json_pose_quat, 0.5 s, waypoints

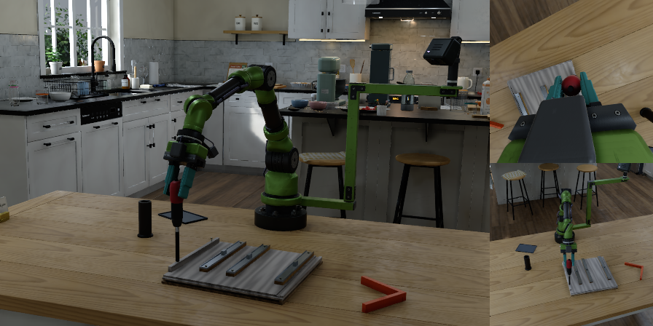R 551 -121 974, 42 -9 -90, -22 -98 0, 34. Camera 1947 514 1327, -93 -31 -18, -31 95 2
{"arm": {"position": [0.551, -0.121, 0.974], "rotation": [0.022, 0.970, -0.108, 0.218], "gripper": 0.034}}

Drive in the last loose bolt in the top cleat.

{"arm": {"position": [0.551, -0.122, 0.983], "rotation": [0.019, 0.970, -0.103, 0.218], "gripper": 0.000}}
